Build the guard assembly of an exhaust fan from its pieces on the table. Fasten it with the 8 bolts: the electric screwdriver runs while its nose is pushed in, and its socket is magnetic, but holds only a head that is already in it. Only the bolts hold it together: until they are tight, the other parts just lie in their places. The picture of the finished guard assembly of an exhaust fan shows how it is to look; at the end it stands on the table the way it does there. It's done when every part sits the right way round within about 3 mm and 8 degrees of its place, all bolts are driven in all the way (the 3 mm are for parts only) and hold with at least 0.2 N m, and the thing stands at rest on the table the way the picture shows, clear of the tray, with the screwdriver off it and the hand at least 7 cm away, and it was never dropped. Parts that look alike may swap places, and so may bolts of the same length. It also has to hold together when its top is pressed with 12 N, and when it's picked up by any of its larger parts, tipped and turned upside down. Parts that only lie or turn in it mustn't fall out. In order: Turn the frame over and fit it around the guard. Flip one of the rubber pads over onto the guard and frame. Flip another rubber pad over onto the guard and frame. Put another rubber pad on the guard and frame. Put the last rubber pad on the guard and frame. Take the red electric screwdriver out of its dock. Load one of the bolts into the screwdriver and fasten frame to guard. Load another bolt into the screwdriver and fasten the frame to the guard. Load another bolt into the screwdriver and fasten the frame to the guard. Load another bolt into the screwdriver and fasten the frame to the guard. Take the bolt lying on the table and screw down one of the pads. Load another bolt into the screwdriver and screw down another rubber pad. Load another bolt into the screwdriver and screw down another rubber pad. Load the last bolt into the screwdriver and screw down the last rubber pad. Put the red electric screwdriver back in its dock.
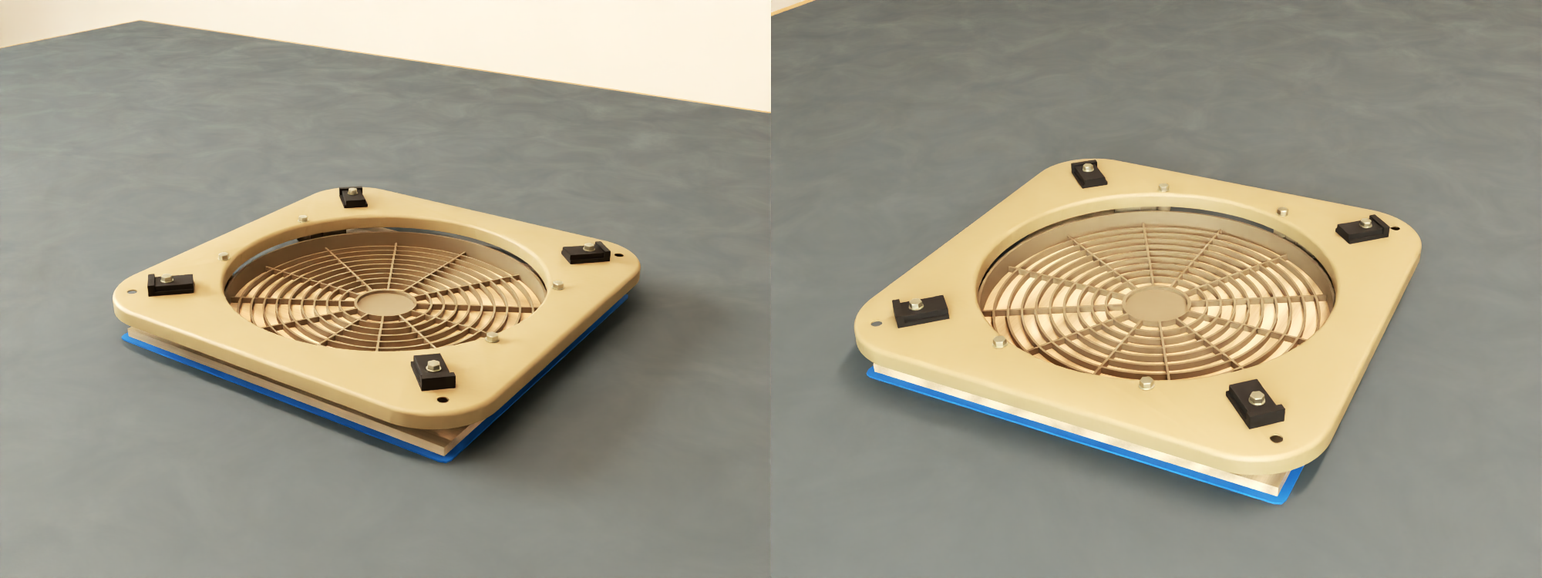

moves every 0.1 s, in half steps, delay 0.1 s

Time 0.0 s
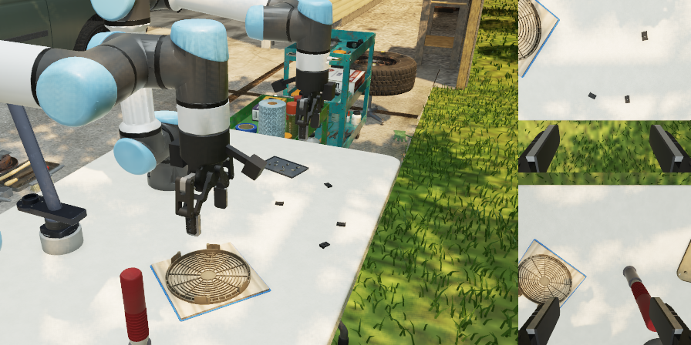C526 R476608424500600500460500408085 L528615534500600500540500592085

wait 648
R499502497500502500500
R497504489500506500500
R494510478500510500496
R490520465500518500500
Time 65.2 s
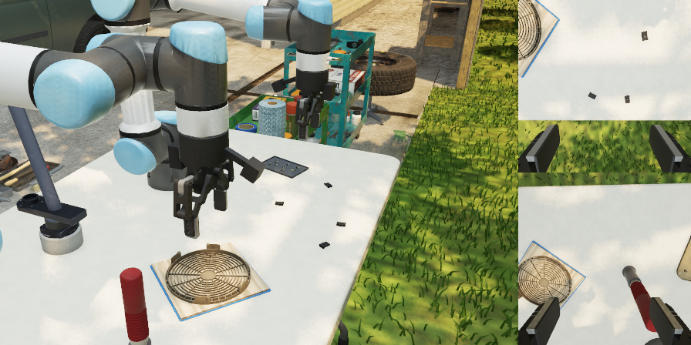C526 R475610421500600500456500410081 L528615534500600500540500592085

R487530446500528500496
R482536430500536500500
R479540419500540500495
R477544414500542500500
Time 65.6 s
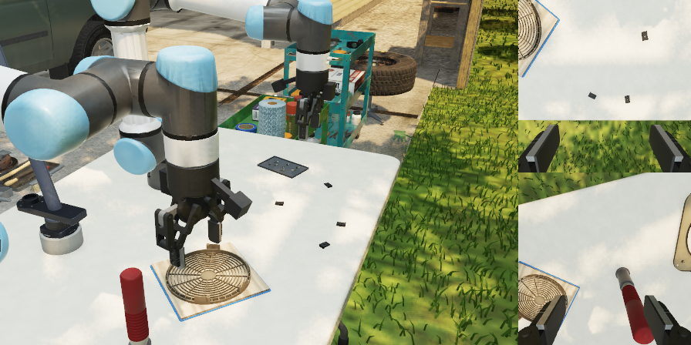C526 R472617407500600500435500424071 L528615534500600500540500592085

R477546414498544499494
R477544414498544499500
R479544415497544501495
R479546415499544502500
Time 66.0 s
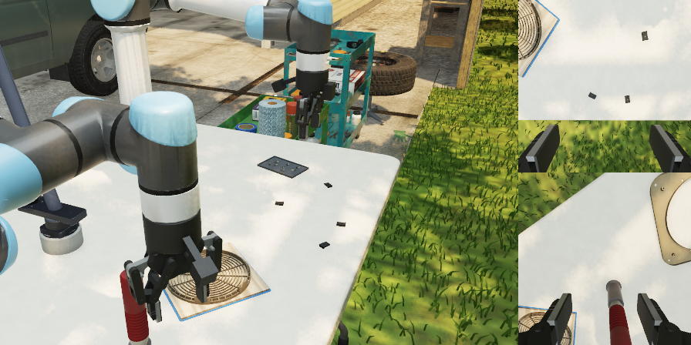C526 R467627388500600500413500450060 L528615534500600500540500592085

R479548415500544500495
R477546414498544499500
R477544414497544501495
R481544411497544501500
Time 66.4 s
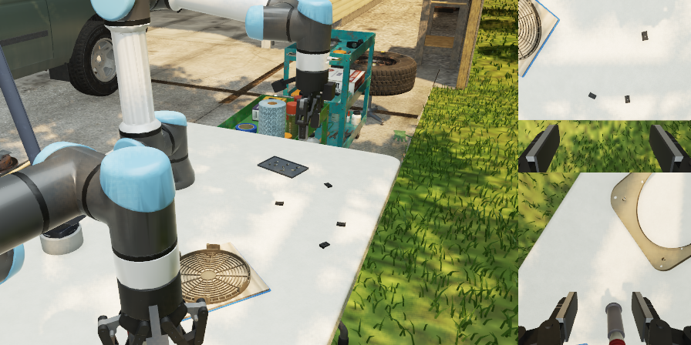C526 R462637368500600500402500482050 L528615534500600500540500592085

R483546412498544499500
R483544417498542499500
R481546416499542502500
R482546414497544501500
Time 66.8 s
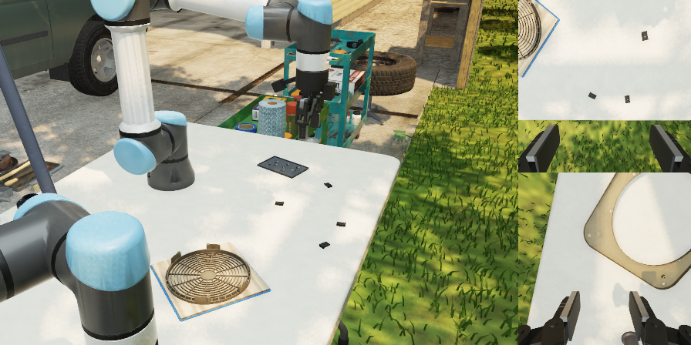C526 R458648349500600500401500515050 L528615534500600500540500592085

R480548413498544499503
R477546416498544499500
R476544420498542499500
R482542430498536499496
